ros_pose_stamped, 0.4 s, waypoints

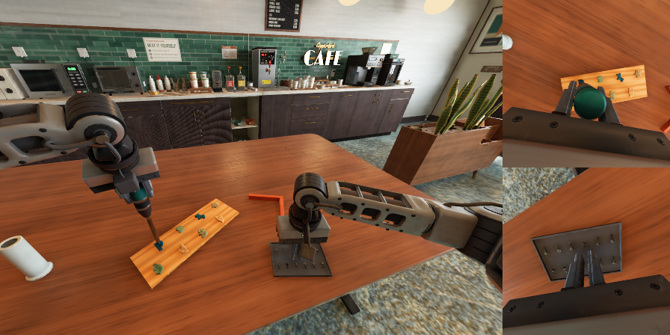R 385 -183 30, 0 0 -100, 12 99 0, 9. L 492 184 197, 36 13 -92, 34 -94 0, 33. Base. Head -10 31. Camera 129 -16 460, 85 -15 -51, -18 -98 0
right_pose: {position: {x: 0.3846, y: -0.1828, z: 0.0301}, orientation: {x: 0.063, y: 0.998, z: 0.000, w: 0.002}}
right_gripper: {position: 0.0089}
left_pose: {position: {x: 0.4916, y: 0.1845, z: 0.1970}, orientation: {x: -0.966, y: -0.170, z: -0.191, w: 0.034}}
left_gripper: {position: 0.0328}
base: {forward: 0.0000, left: 0.0000, turn_left: 0.000}
head: {pan: -0.181, tilt: 0.533}

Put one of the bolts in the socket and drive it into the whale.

right_pose: {position: {x: 0.3805, y: -0.1819, z: 0.0160}, orientation: {x: 0.082, y: 0.997, z: 0.000, w: 0.002}}
right_gripper: {position: 0.0095}
left_pose: {position: {x: 0.4902, y: 0.1856, z: 0.1894}, orientation: {x: -0.966, y: -0.170, z: -0.191, w: 0.034}}
left_gripper: {position: 0.0225}
base: {forward: 0.0001, left: 0.0001, turn_left: 0.000}
